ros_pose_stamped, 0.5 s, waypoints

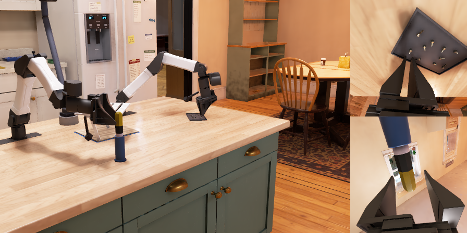R 620 -159 159, 81 57 -9, -58 82 -1, 62. L 459 553 31, 8 18 -98, -94 34 -1, 11. Camera 1772 -1031 548, -67 70 -25, 72 69 0
right_pose: {position: {x: 0.6198, y: -0.1588, z: 0.1593}, orientation: {x: -0.225, y: 0.704, z: 0.201, w: 0.643}}
right_gripper: {position: 0.0619}
left_pose: {position: {x: 0.4591, y: 0.5527, z: 0.0309}, orientation: {x: -0.573, y: 0.814, z: 0.053, w: 0.085}}
left_gripper: {position: 0.0108}

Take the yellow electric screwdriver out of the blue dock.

right_pose: {position: {x: 0.6323, y: -0.1506, z: 0.1565}, orientation: {x: -0.223, y: 0.704, z: 0.201, w: 0.643}}
left_pose: {position: {x: 0.4591, y: 0.5526, z: 0.0308}, orientation: {x: -0.572, y: 0.814, z: 0.053, w: 0.084}}
